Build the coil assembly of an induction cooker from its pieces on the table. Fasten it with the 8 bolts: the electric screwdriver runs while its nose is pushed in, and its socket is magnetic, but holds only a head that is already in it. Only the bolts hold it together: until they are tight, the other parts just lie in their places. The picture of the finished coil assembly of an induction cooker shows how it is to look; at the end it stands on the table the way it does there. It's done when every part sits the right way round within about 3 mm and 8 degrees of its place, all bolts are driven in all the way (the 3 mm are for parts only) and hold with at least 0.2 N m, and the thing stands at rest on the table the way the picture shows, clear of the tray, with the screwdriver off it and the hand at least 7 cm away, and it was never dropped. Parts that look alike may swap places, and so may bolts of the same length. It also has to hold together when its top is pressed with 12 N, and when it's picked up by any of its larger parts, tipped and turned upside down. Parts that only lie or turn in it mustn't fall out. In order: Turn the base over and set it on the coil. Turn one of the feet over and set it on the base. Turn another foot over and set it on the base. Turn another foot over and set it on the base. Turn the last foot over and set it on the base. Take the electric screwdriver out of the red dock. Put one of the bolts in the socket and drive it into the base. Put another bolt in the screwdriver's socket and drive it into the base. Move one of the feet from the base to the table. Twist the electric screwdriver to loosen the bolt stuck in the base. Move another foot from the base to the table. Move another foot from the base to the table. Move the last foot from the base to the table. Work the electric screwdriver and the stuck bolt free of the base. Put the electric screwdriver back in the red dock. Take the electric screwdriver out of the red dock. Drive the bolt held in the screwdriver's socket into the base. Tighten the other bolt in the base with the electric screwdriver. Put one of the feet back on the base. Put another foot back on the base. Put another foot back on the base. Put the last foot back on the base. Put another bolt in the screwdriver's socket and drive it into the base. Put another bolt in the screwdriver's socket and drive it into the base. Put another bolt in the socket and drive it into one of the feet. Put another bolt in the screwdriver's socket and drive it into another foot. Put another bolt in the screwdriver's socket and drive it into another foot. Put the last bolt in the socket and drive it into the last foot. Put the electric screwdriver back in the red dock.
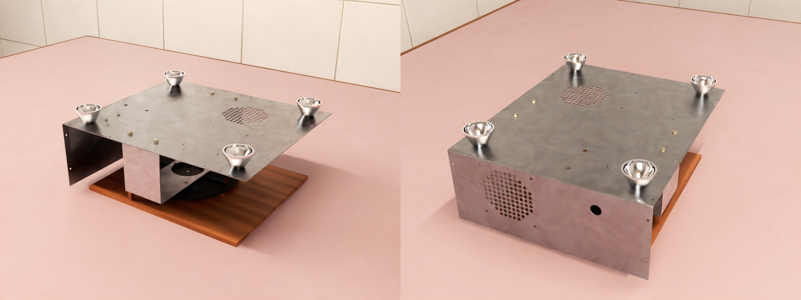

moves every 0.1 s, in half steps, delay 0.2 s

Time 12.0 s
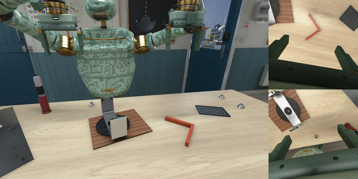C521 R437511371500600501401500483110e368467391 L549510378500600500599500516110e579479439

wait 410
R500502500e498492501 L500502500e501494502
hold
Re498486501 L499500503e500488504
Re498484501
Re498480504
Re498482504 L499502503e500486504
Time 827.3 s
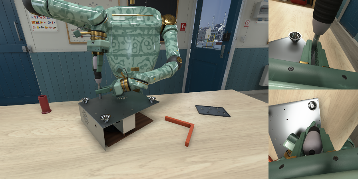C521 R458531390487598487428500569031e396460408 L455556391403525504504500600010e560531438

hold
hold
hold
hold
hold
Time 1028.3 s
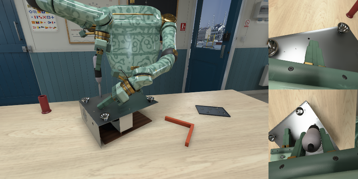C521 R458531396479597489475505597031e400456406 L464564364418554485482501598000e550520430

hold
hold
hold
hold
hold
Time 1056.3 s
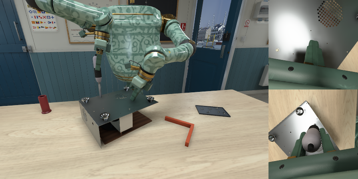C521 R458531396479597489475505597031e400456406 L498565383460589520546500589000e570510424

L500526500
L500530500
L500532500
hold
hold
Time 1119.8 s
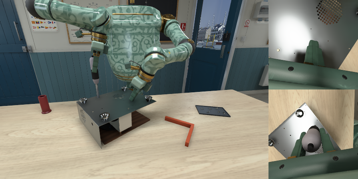C521 R455532392476597495473498596031e399464406 L497565383457588520546502589000e570510424

hold
hold
hold
hold
hold
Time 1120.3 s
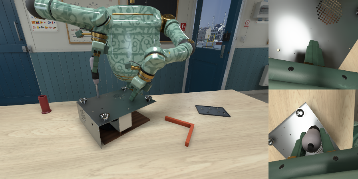C521 R455532392476597495473498596031e399464406 L497565383457588520546502589000e570510424

hold
hold
hold
hold
hold
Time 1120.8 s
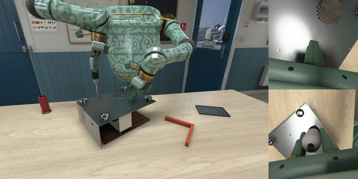C521 R455532392476597495473498596031e399464405 L497565383457588520546502589000e570510424

hold
hold
hold
hold
hold
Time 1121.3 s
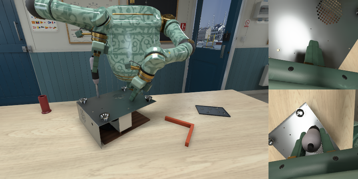C521 R455532392476597495473498596031e399464405 L497564383458588520546502589000e570510424

hold
hold
hold
hold
hold
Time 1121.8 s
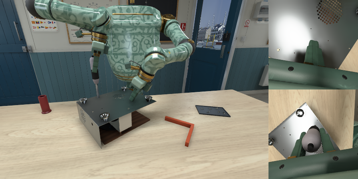C521 R455532392476597495473498596031e399464406 L497565383458588520546502589000e570510424

hold
hold
hold
hold
hold
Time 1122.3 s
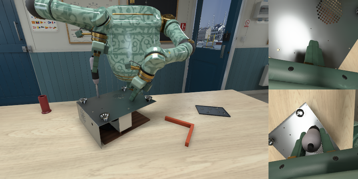C521 R455532392476597495473498596031e399464406 L498565383458588520546502589000e570510424

hold
hold
hold
hold
hold
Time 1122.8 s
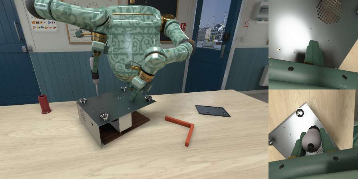C521 R455532392476597495473498596031e399464405 L498564383458588520546502589000e570510424

hold
hold
hold
hold
hold
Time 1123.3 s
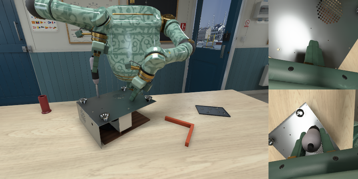C521 R455532392476597495473498596031e399464405 L498565383458588520546502589000e570510424

hold
hold
hold
hold
hold
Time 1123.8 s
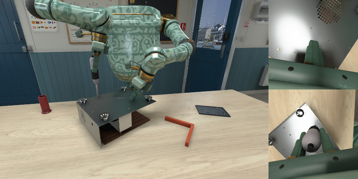C521 R455532392476597495473498596031e399464405 L498565383458588520546502589000e570510424

hold
hold
hold
hold
hold
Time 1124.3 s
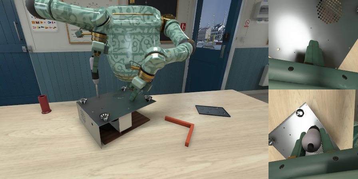C521 R455532392476597495473498596031e399464405 L498565383458588520546502589000e570510424

hold
hold
hold
hold
hold
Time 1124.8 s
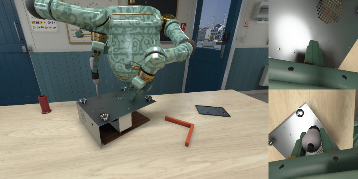C521 R455532392476597495473498596031e399464405 L498565383458588520546502589000e570510424

hold
hold
hold
hold
hold
